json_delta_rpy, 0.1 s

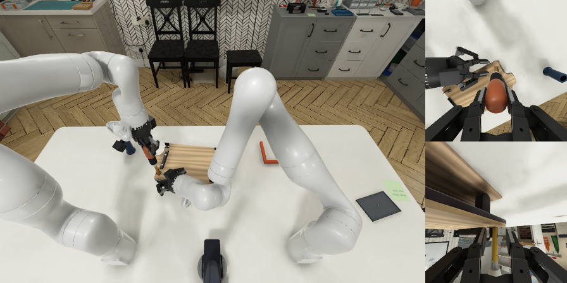R 303 193 873, 52 62 -59, -77 64 0, 34. L 338 227 1028, 0 0 -100, 57 82 0, 34. Camera -84 -1 1581, 63 -1 -77, -1 -100 0

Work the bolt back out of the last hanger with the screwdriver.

{"left": {"grip": 0.29}}
